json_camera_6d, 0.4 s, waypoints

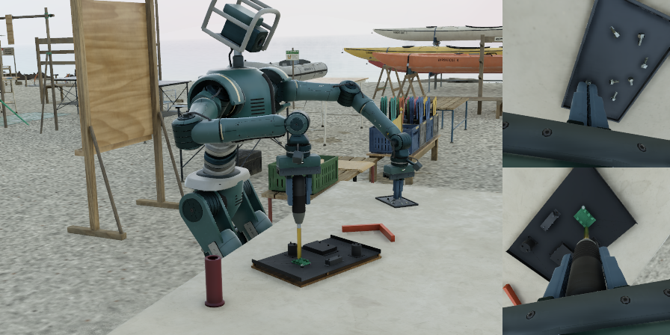R 127 87 1702, 3 98 20, -99 6 -14, 36. L 551 106 2399, 0 96 26, -91 11 -40, 2. Base. Camera 1379, -3 -98 -20
{"right": {"position": [0.127, 0.087, 1.702], "rotation": [0.149, 0.189, -0.971, -0.988, 0.055, -0.141], "gripper": 0.036}, "left": {"position": [0.551, 0.106, 2.399], "rotation": [0.411, 0.241, -0.879, -0.912, 0.109, -0.397], "gripper": 0.002}, "base": [0.000, 0.000, 0.000]}

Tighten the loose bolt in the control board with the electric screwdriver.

{"right": {"position": [0.127, 0.091, 1.702], "rotation": [0.147, 0.191, -0.970, -0.989, 0.055, -0.139], "gripper": 0.000}, "left": {"position": [0.551, 0.106, 2.399], "rotation": [0.410, 0.240, -0.880, -0.912, 0.108, -0.395], "gripper": 0.000}, "base": [0.000, 0.000, 0.000]}
